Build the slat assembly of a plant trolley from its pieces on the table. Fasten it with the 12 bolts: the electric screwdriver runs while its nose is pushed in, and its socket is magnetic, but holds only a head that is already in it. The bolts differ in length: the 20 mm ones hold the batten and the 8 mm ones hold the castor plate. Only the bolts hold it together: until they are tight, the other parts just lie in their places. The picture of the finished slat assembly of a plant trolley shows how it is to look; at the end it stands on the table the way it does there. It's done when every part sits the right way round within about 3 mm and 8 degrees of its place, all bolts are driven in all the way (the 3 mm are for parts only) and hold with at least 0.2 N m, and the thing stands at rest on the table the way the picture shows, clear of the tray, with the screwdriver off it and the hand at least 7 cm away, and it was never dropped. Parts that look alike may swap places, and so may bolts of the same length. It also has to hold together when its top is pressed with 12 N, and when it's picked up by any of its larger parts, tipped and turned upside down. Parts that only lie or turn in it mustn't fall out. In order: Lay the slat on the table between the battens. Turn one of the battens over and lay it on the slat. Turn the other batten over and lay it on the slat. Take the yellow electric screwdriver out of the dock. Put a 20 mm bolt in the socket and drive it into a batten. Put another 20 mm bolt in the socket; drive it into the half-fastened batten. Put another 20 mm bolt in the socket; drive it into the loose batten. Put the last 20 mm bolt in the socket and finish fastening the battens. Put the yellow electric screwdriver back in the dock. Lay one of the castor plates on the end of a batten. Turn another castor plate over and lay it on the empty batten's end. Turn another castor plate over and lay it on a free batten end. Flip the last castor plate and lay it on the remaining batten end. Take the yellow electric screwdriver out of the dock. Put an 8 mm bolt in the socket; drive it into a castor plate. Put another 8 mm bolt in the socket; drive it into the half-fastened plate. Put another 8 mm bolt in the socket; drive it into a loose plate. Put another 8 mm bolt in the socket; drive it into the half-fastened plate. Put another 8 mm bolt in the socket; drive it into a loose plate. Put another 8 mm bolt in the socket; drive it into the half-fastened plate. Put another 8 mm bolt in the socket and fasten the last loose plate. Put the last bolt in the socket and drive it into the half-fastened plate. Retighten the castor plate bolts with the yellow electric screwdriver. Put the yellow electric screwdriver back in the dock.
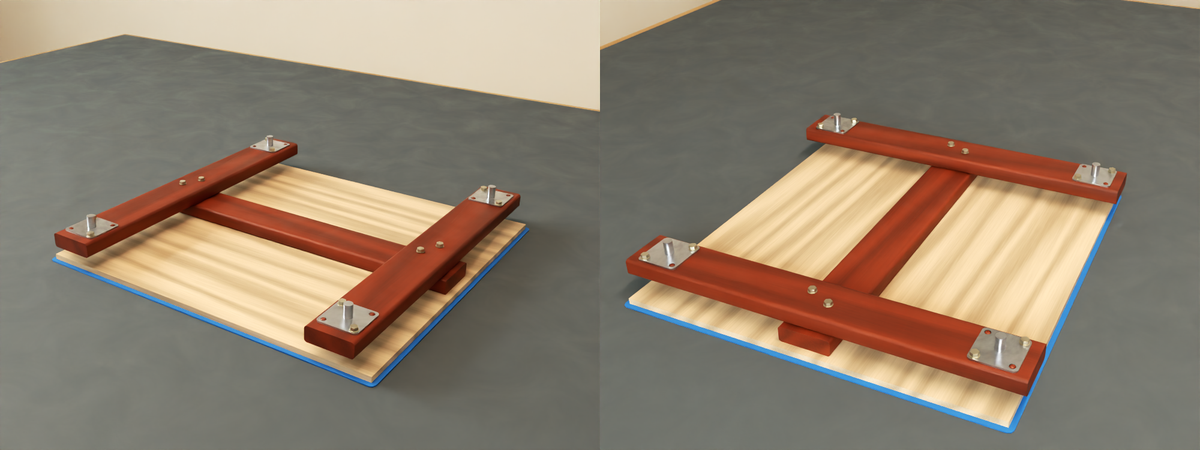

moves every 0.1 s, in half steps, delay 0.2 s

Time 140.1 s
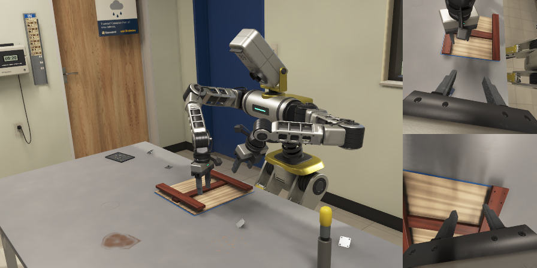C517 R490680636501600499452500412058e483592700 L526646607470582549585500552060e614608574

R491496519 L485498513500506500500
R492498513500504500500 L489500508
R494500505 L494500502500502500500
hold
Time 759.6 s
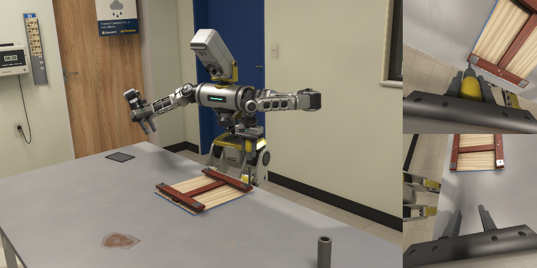C517 R428646745545582464437500422040e412639826 L540652660499600499422500563034e610601682

hold
L500506500
hold
hold
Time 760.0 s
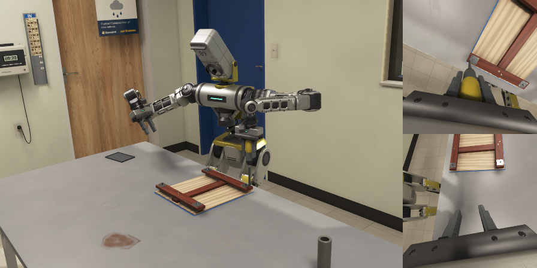C517 R428646745545582464437500422040e412640826 L540653660499600499422500562034e610601682

hold
hold
hold
hold
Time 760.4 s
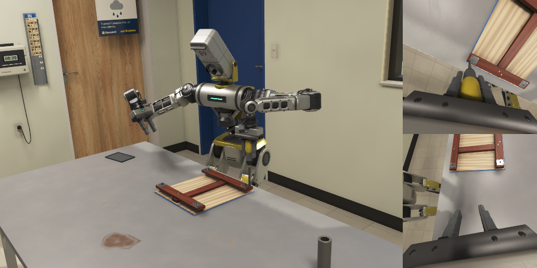C517 R428646746545582464437500422040e412640826 L540653660499600499422500563034e610601682

hold
hold
hold
hold
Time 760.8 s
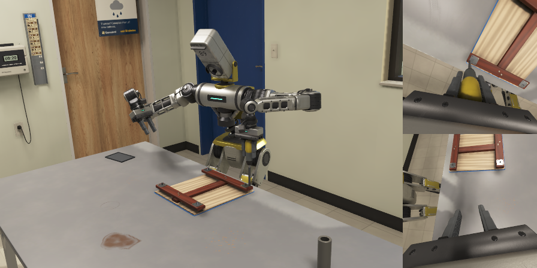C517 R428646746545582464437500422040e412640826 L540653660499600499422500563034e610601682

hold
hold
hold
hold
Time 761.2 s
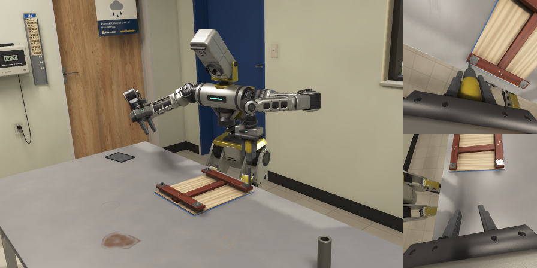C517 R428646746545582464437500422040e412640826 L540653660499600499422500563034e610601682

hold
hold
hold
hold
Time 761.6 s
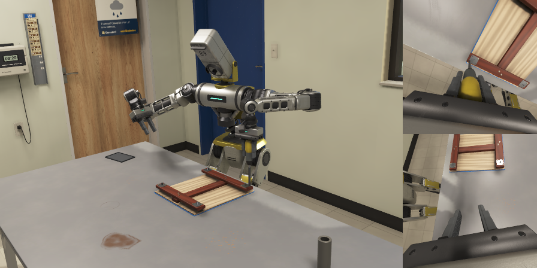C517 R428646745545582464437500422040e412640826 L540653660499600499422500563034e610601682

hold
hold
hold
hold
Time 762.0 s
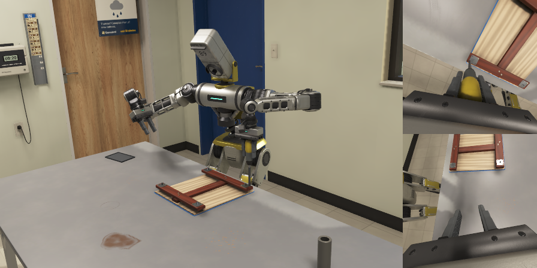C517 R428646746545582464437500422040e412640826 L540653660499600499422500563034e610601682

hold
hold
hold
hold
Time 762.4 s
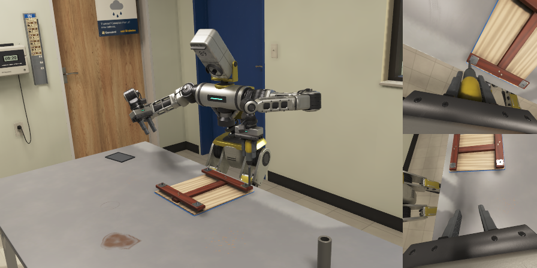C517 R428646745545582464437500422040e412640826 L540653660499600499422500563034e610601682

hold
hold
hold
hold
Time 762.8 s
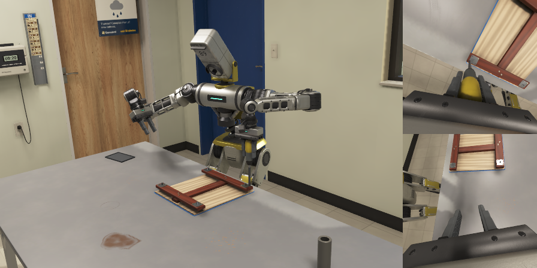C517 R428646745545582464437500422040e412640826 L540653660499600499422500563034e610601682

hold
hold
hold
hold
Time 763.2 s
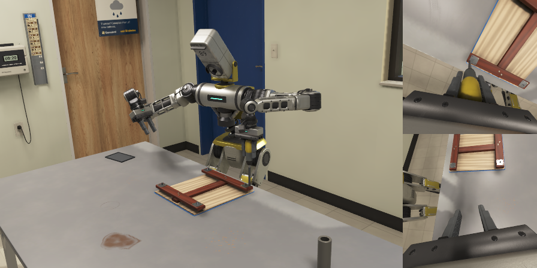C517 R428646746545582464437500422040e412640826 L540653660499600499422500563034e610601682

hold
hold
hold
hold
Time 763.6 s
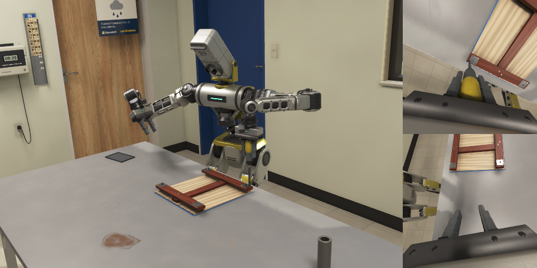C517 R428646746545582464437500422040e412640826 L540653660499600499422500563034e610601682

hold
hold
hold
hold
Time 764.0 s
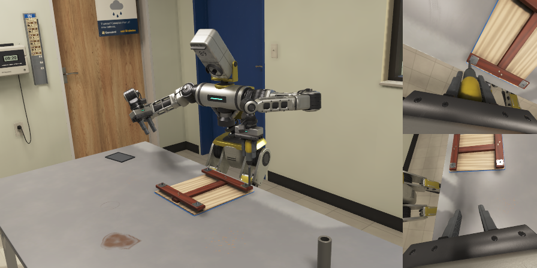C517 R428646746545582464437500422040e412640826 L540653660499600499422500563034e610601682

hold
hold
hold
hold
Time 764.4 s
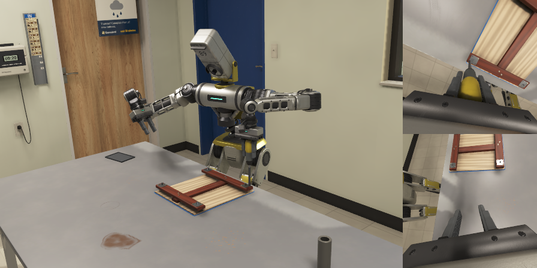C517 R428646746545582464437500422040e412640826 L540653660499600499422500563034e610601682

hold
hold
hold
hold
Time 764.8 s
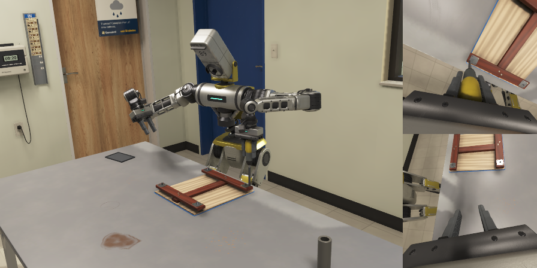C517 R428646746545582464437500422040e412640826 L540653660499600499422500563034e610601682

hold
hold
hold
hold
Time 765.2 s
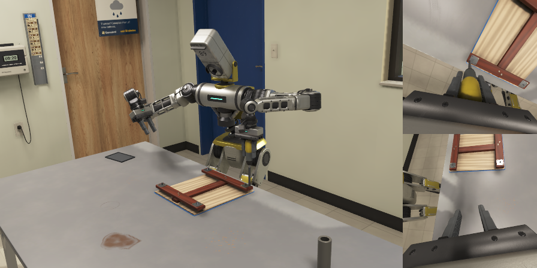C517 R428646746545582464437500422040e412640826 L540653660499600499422500563034e610601682

hold
hold
hold
hold
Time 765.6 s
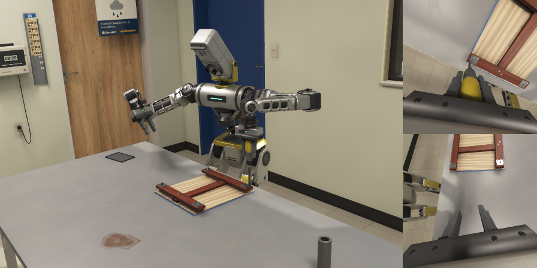C517 R428646746545582464437500422040e412640826 L540653660499600499422500563034e610601682

L500502500
L500496500
L500492500
L500490500
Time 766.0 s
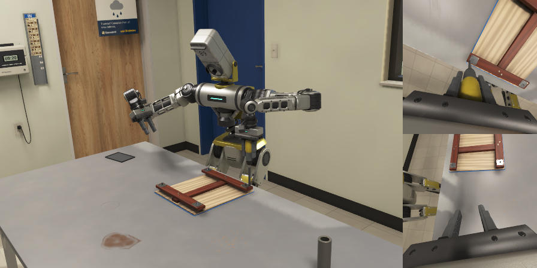C517 R428646745545582464437500422040e412640826 L540653660499600499422500563034e610601682

L498482501
L498470501
L493466507500498500500
L480466524500492500500
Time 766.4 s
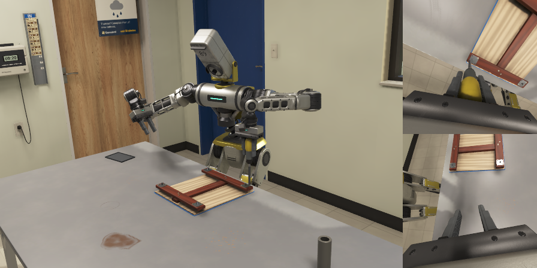C517 R428646745545582464437500422040e412640826 L540651660499600499422500563034e610601682

L466472545499486498500
L454484563499480498500e469466488
L447496573500476500500
L442500577501476502500
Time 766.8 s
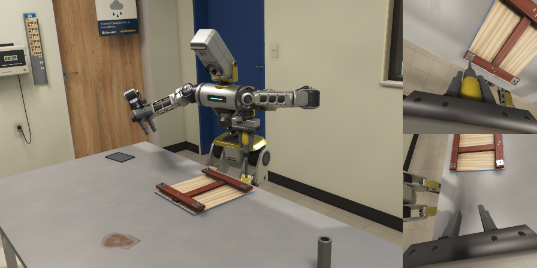C517 R428646745545582464437500422040e412640826 L536644664499600499419500559034e607598680

L442500577503476500500
L444498576503474500500e437452484
L445498577500474500500
L442496580500474500500
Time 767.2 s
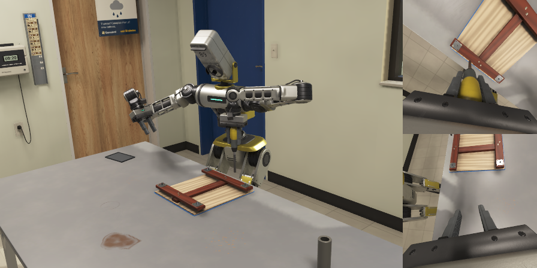C517 R428646745545582464437500422040e411640825 L525644680500600499410500544034e597589677

L440498581501474502500
L442498580501474502500e412452505
L444500576501476502500
L446502569501478502500
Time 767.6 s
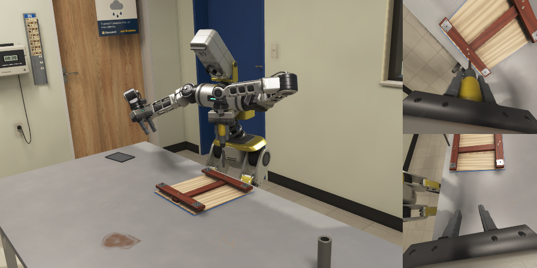C517 R428646745545582464437500422040e412640825 L513644697500600499403501525034e580579675

L456506555501482502500
L475516533500488500500
L491520514
hold
